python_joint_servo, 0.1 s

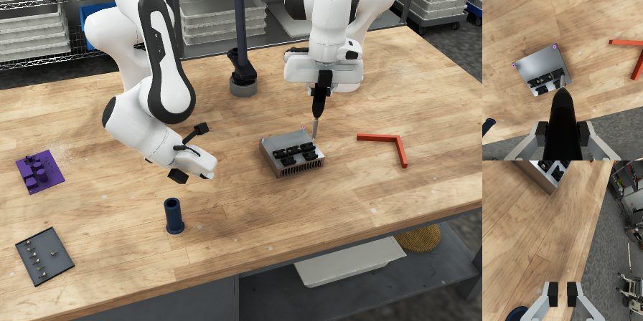R joints 11 9 -9 143 80 45 -14, 525 -269 140, 20 68 -70, 73 37 57, 10. L joints 18 -11 21 146 5 43 15, 411 83 240, 3 -1 -100, 34 94 0, 34. Camera 1307 -427 917, -70 22 -68, 30 95 0
right.servo_j([0.184, 0.154, -0.157, 2.502, 1.393, 0.779, -0.236])
right.gripper.move(0.010)
left.servo_j([0.307, -0.192, 0.366, 2.541, 0.087, 0.753, 0.261])
left.gripper.move(0.034)

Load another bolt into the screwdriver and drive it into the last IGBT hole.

right.servo_j([0.157, 0.140, -0.198, 2.495, 1.201, 0.725, -0.389])
left.servo_j([0.307, -0.177, 0.371, 2.558, 0.082, 0.723, 0.267])
left.gripper.move(0.000)
